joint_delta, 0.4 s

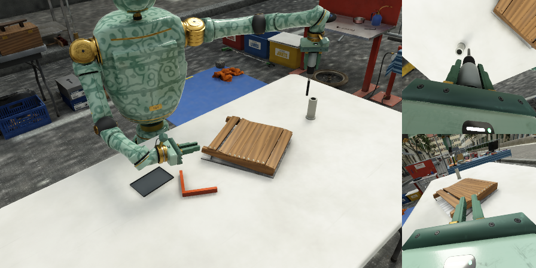R joints 36 1 -18 71 116 -89 126, 519 47 142, -1 99 -11, 100 1 0, 14. L joints 76 84 -51 68 131 -132 1, 392 658 281, 1 -1 -100, -50 -86 1, 36. Torso joints 303. Base. Camera 1468 -292 893, -77 30 -57, 40 92 -6

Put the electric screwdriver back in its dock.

R500500500500501499500500 L518457526363425495393490
